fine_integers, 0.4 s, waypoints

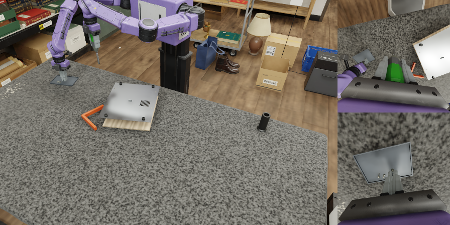R 547 -369 33, 4 2 -100, -42 91 0, 2. L 424 -166 275, -2 0 -100, 18 98 0, 33. Base. Camera 1252 941 919, -62 -45 -65, -60 80 1
54656,-36851,3306,-6714,30257,156,191,42407,-16597,27459,-2775,-31129,2,3335,0,0,0

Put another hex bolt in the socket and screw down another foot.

52526,-34903,9289,-3378,32006,3096,125,42347,-16567,27583,-2776,-31138,8,2320,-11,1,1
